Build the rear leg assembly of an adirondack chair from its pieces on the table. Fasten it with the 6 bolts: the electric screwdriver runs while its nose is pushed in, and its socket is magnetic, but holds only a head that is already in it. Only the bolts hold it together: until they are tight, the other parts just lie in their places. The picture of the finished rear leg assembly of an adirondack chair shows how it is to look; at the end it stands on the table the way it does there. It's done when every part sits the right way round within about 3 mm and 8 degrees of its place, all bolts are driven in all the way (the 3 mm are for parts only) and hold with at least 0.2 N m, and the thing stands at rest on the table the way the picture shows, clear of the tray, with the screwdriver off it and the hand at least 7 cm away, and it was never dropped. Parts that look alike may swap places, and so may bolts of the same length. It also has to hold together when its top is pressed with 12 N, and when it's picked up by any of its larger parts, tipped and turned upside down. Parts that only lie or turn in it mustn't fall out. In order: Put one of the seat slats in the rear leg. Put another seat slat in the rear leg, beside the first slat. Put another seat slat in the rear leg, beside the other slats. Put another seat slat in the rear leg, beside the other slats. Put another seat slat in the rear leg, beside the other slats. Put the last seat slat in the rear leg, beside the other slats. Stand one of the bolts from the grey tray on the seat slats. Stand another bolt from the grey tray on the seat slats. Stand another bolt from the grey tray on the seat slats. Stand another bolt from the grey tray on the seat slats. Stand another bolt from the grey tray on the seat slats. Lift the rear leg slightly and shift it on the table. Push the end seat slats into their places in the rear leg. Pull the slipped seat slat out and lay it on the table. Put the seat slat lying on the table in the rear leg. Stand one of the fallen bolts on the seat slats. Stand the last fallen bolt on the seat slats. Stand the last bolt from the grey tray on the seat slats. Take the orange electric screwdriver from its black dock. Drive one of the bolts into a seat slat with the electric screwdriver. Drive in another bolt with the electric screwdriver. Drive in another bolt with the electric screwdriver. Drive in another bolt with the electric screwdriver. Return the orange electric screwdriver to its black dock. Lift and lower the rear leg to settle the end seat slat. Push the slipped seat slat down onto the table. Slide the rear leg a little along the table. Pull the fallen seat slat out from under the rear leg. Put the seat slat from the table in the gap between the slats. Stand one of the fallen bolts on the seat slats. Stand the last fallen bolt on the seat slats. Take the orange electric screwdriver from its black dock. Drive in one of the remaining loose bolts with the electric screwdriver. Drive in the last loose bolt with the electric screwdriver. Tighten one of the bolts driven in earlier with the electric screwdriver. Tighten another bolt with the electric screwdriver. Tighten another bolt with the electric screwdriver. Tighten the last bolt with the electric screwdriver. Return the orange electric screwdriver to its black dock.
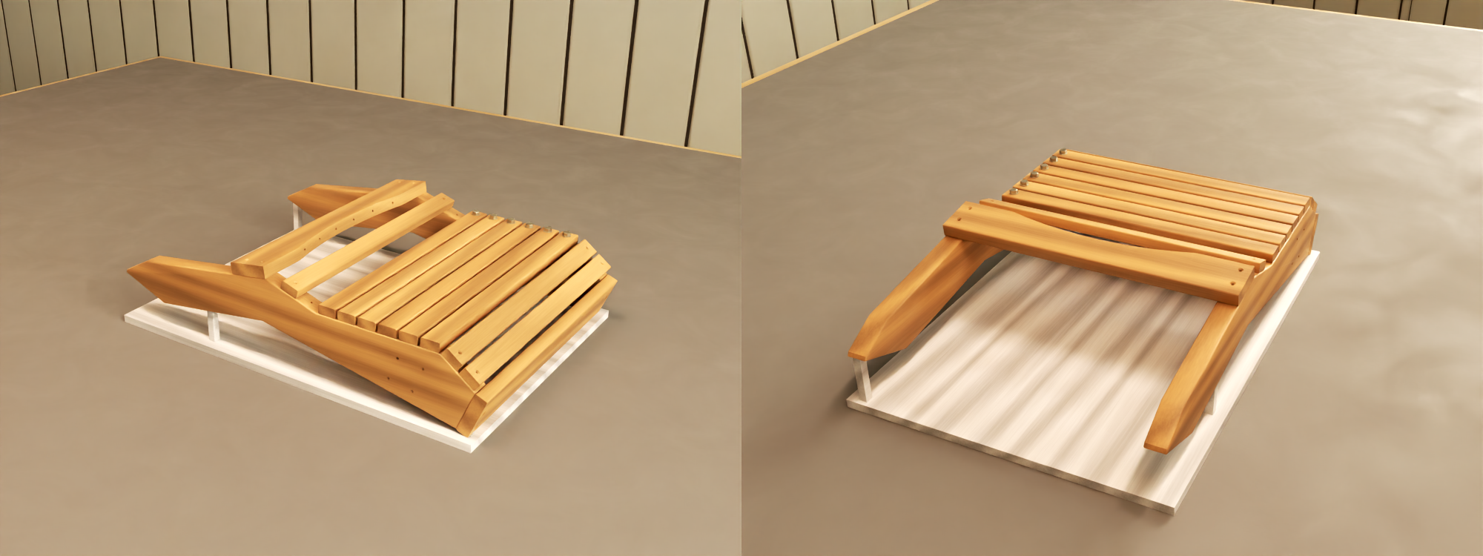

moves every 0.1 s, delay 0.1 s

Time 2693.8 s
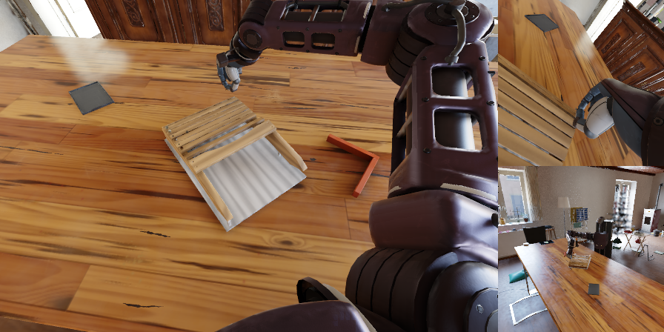C554 R488584372497600499442499581000t515534589i516545591m506537557r492535551l482534546e561534322 E476553

R469497457505500491500
R470498457505499491500
R471500459505499492500e469484501
R474502462505499493500
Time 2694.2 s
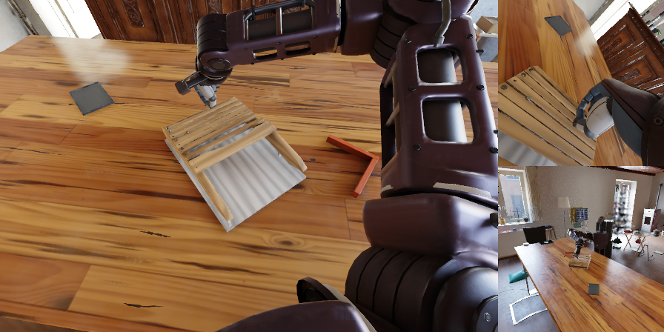C554 R477584355509599507441500581000t515534589i516545591m506537557r492535551l482534546e552527323 E476553

R479506471504500494500
R486511481502500496500
R492513490
R497512495500500499500
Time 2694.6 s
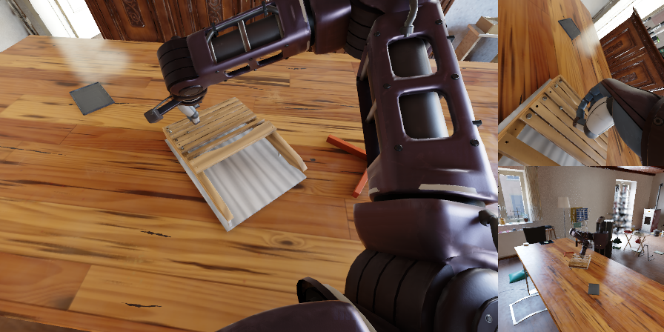C554 R470587346516598511441500581000t515534589i516545591m506537557r492535551l482534546e541524323 E476553

R499508497
R500504498
hold
hold
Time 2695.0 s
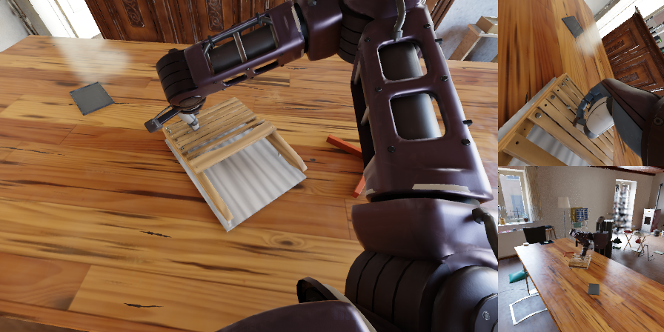C554 R469590345516598511441501581000t515534589i516545591m506537557r492535551l482534546e540526324 E476553

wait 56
R499501499
hold
R499503498501500500500
R499504498
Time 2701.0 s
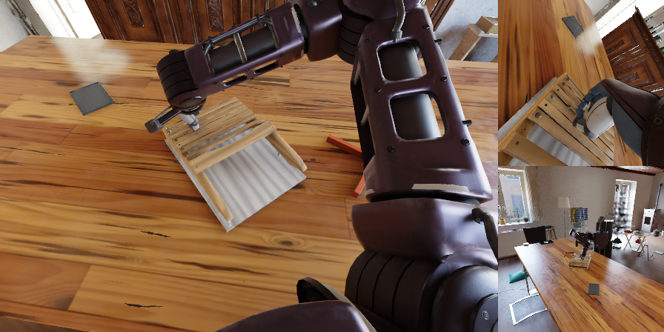C554 R469590345516598511441501581000t515534589i516545591m506537557r492535551l482534546e540526324 E476553

R499503498501499500500
R499501499
R499500499
hold
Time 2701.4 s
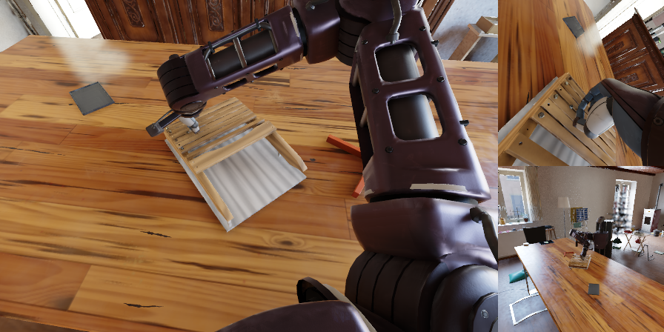C554 R469591345516598512441500581000t515534589i516545591m506537557r492535551l482534546e539526324 E476553

hold
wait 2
Ri500499500
Rt500501500i500499500
Rt500498500i500502500
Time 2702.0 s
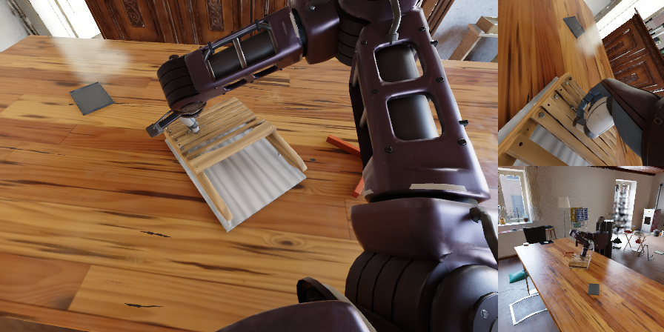C554 R469592345516598512441500581000t515534589i516545591m506537557r492535551l482534546e539527324 E476553

Rt500496500i500504500
Rt500494500i499505500
Ri499505500m500500502r500500502l500500501
Rt500496501m500500504r500499503l500500502
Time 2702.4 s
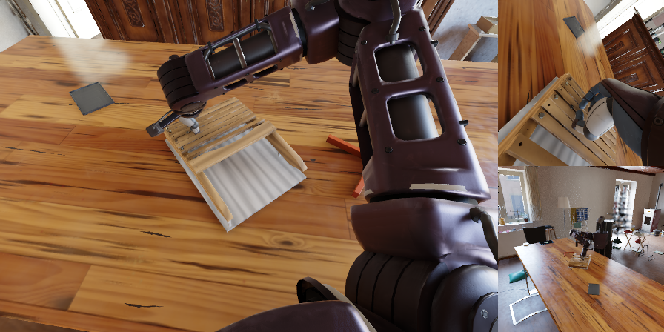C554 R469591345516598512441500581001t515530590i515549591m506537557r492535551l482534546e539527324 E476553

Ri500502501m500500502l500500502
Rm500500502r500499503
R499497499m500500502l500499502
R500495500499500501500
R503492501497500504500m500500502
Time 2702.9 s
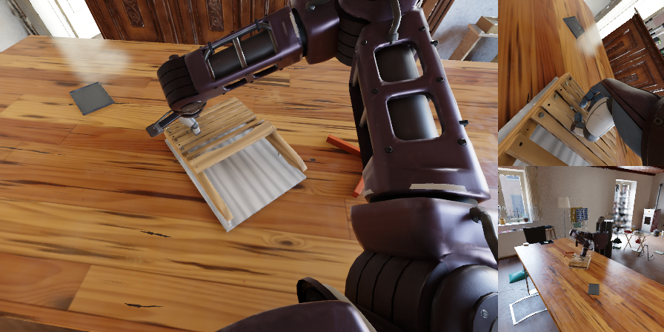C554 R469591345516598512441500581005t515527590i515552592m506537560r492534555l482533548e539527324 E476553

R507491503495500509500l501500501
R510490505492501512500e531503497
R510491506491501512500
R507493505493500510500
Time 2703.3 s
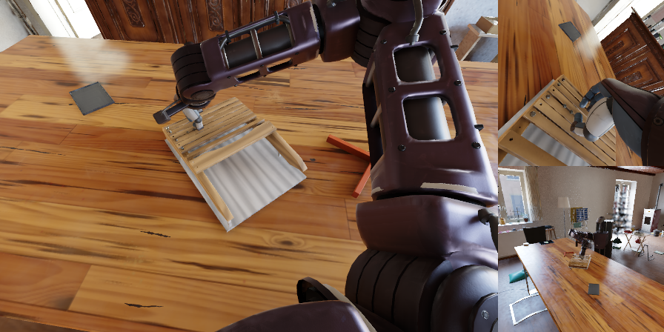C554 R471588346506600506441499581005t515527590i515552592m506537562r492534555l482533550e547527324 E476553

R503495502496500507500
R501498500498500503500
hold
hold
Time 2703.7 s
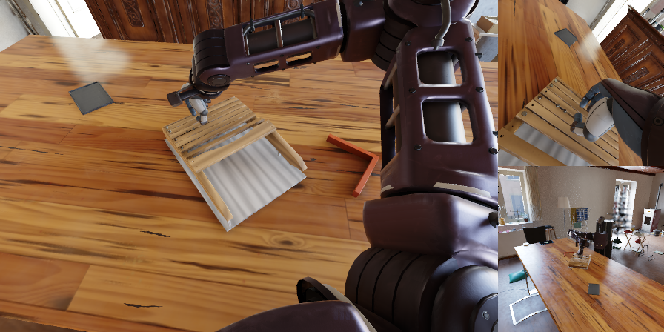C554 R473586347496600499441499581005t515527590i515552592m506537562r492534555l483533550e553528323 E476553

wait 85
R499499499
R499497499
R499492499
R500484499
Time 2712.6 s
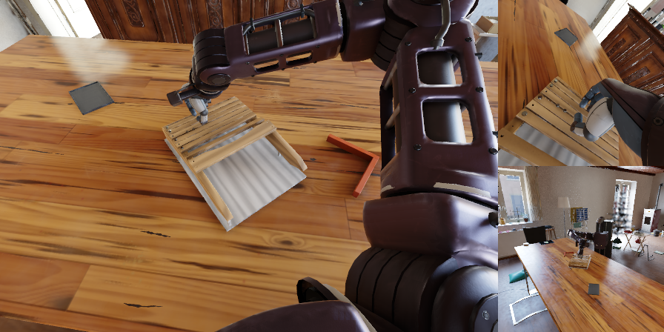C554 R473586347497600498441499581005t515527590i515552592m506537562r492534555l483533550e553528323 E476553

R500476499
R500472499
R499471499
R500474499e501486495
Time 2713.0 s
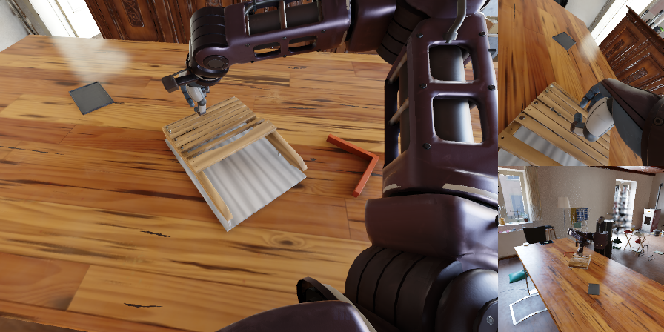C554 R473578347496600498441499581005t515527590i515552592m506537562r492534555l483533550e554525322 E476553

R500477499
R500485499
R500492499
hold
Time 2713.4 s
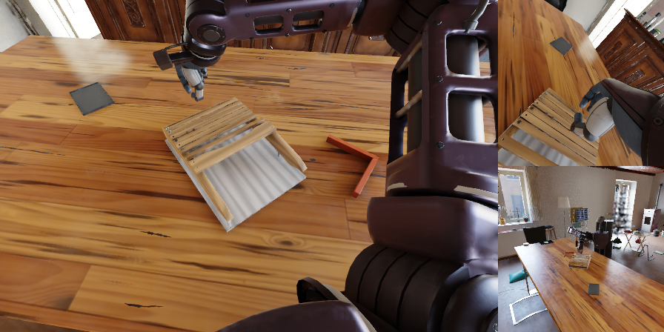C554 R473570347496600498441499581005t515527590i515552592m506537562r492534555l483533550e554521320 E476553

R499499499
hold
hold
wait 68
B497498500
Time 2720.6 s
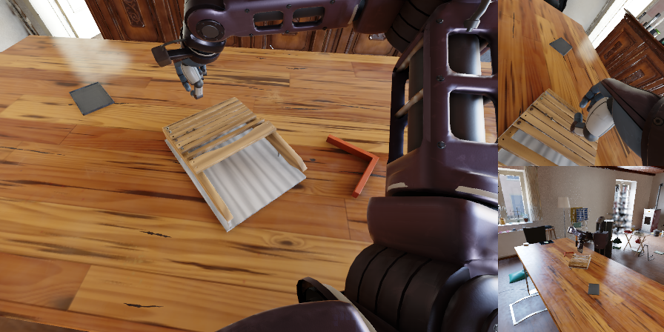C554 R473569347497600498441499581005t515527590i515552592m506537562r492534555l483533550e554521320 E476553

B492494499
B486489497
R502498498 B481484496
B476480496
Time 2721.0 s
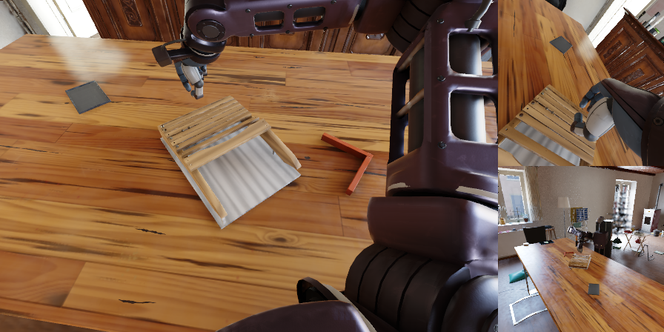C554 R473569347497600498441499581005t515527590i515552592m506537562r492534555l483533550e553521321 E476553

B470476495
B465472494
B460468493
B456465492
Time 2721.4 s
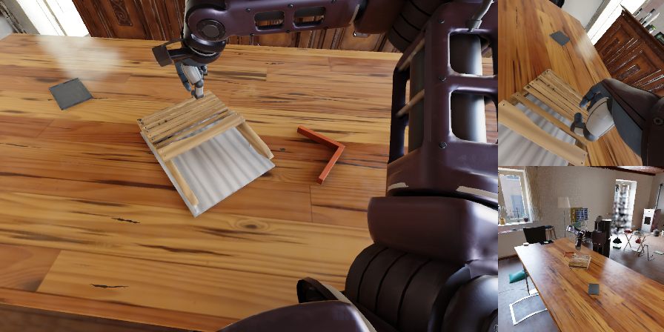C554 R473569347497600498441499581005t515527590i515552592m506537562r492534555l483533550e552521321 E476553

B452462491
B449459491
B446457491
B444456490
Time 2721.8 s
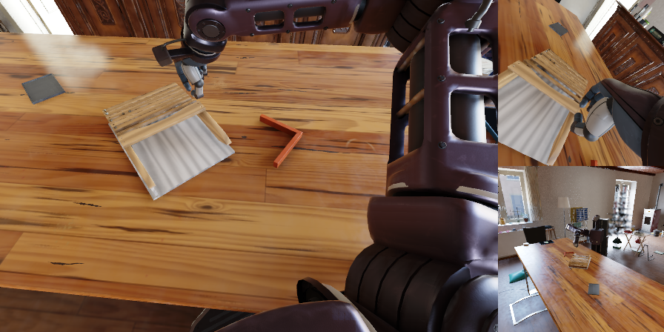C554 R473569347497600498441499581005t515527590i515552592m506537562r492534555l483533550e551521322 E476553

B442454490
B441453490
B439452490
B440453489
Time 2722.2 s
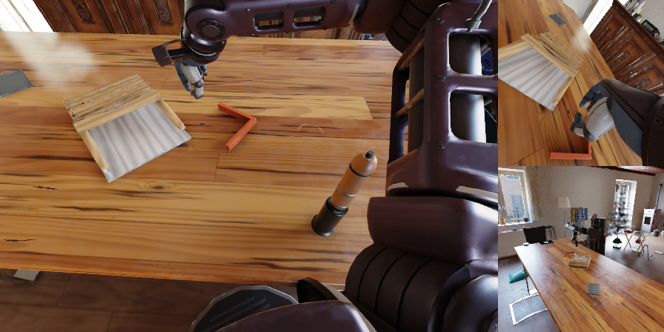C554 R473569347497600498441499581005t515527590i515552592m506537562r492534555l483533550e550521322 E476553

B441453489
B443454490
B443455490
B445457490
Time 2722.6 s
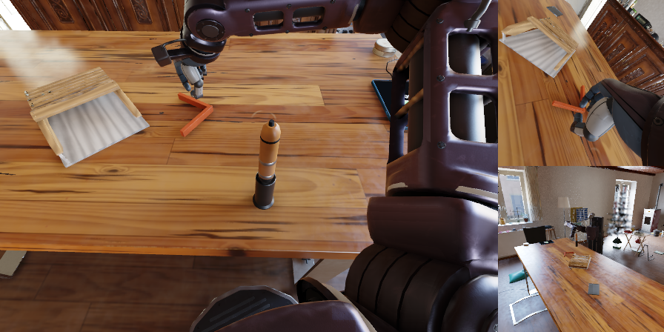C554 R473569347497600498441499581005t515527590i515552592m506537562r492534555l483533550e551521322 E476553

B448459491
B452461492
B455464492
B460468493
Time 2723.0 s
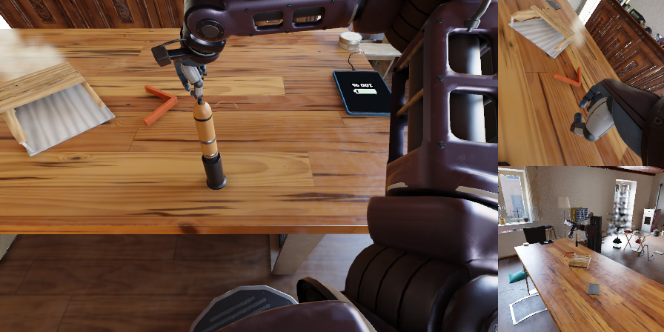C554 R473569347496600498441499581005t515527590i515552592m506537562r492534555l483533550e551521322 E476553

B464472494
B469475494
B474479495
B480484496
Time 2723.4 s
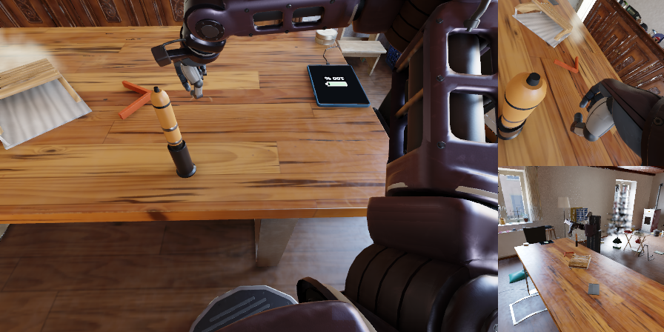C554 R473569347496600499441499581005t515527590i515552592m506537562r492534555l483533550e552521321 E476553

B486489498
B492493499
B497496499
B501490499
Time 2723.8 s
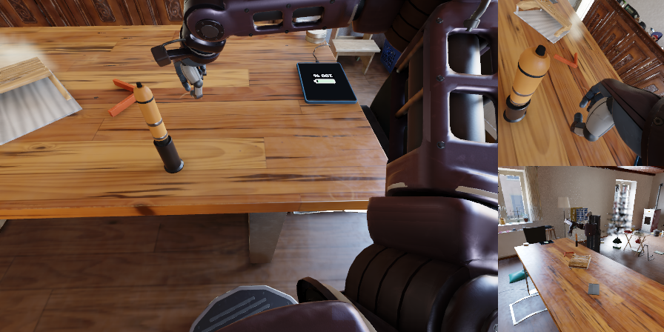C554 R473569347496600499441499581005t515527590i515552592m506537562r492534555l483533550e553521321 E476553

B503477497
B505463496
B506452494
B507445493
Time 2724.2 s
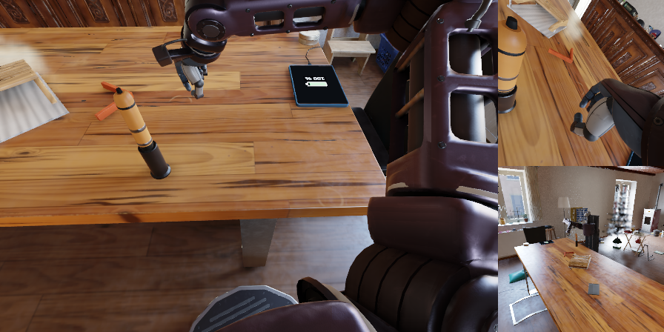C554 R473569348497600499441499581005t515527590i515552592m506537562r492534555l483533550e553521319 E476553

B508443493
B507445493
B506452494
B505462496
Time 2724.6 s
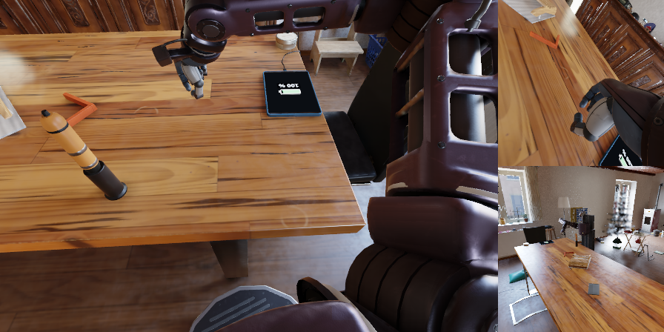C554 R473569347496600498441499581005t515527590i515552592m506537562r492534555l483533550e551521318 E476553

B504475497
hold
hold
hold
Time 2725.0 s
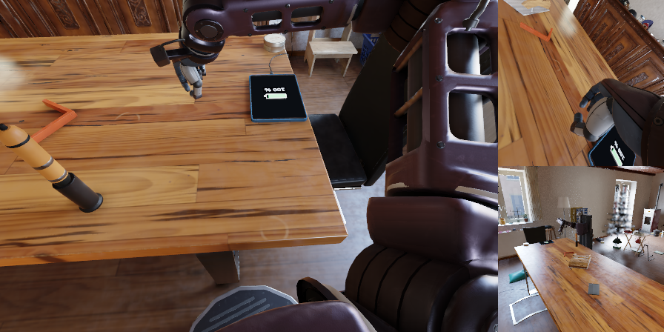C554 R472569347496600498441499581005t515527590i515552592m506537562r492534555l483533550e553521320 E476553

hold
hold
hold
hold
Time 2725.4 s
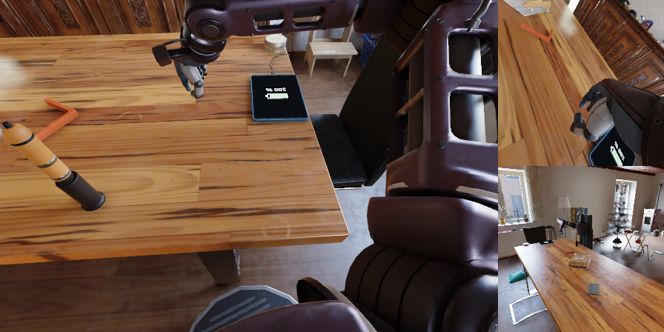C554 R473569347496600498441499581005t515527590i515552592m506537562r492534555l483533550e554521320 E476553

hold
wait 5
Rt500498503i499503504m499500503r500500501
Rt500489510i499514511m499503517r500497508l500500502
Rt500476514i501527513m498521536r498508532l500500519
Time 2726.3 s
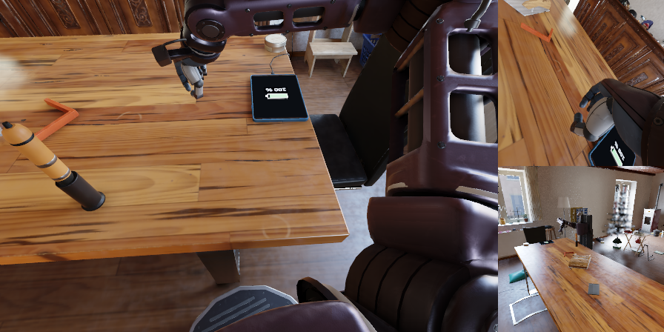C554 R473569347497600498441499581006t515526591i515553593m505536563r492534555l483533550e554521320 E476553

Rt499468510i501530508m498542538r497535545l498517538
Rt498474504i504523502m499549526r497551538l494546536
Rm500532508r499546517l493554518
Rt499493498i502504499m500518500r501526502l496537501
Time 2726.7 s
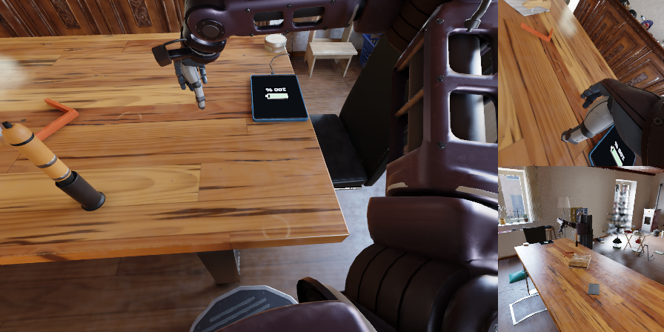C554 R473569347497600498441499581070t514496605i516585605m503572605r489560601l481547587e554521320 E476553

Rr501514498l499517494
Rm500504500l500506497
Rr500504499
hold
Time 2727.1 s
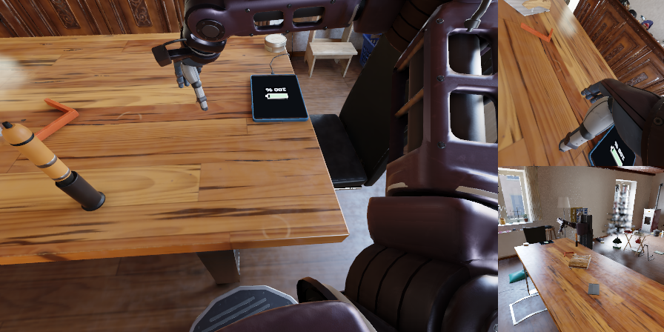C554 R473569347497600498441499581081t513489603i518589604m503589605r490589602l477585587e554521320 E476553

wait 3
R499500499
R498503499503497498500
R494509498508492494500
R490515496513486489500e487505505
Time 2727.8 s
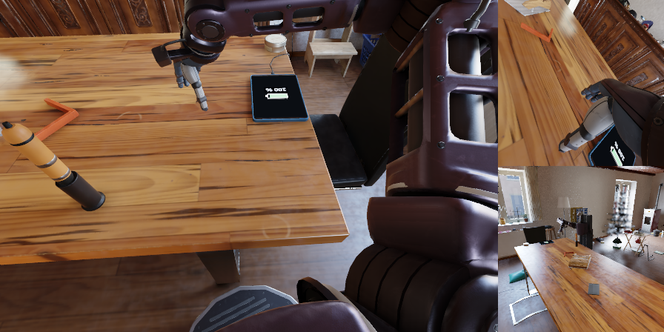C554 R473569348497600500441499580081t513489603i518589604m503590605r490590602l476588586e554521320 E476553

R485520494519480486500
R479523492524474484500e477512509
R473524488528468482500e472515509
R466523481532464482500e468519509
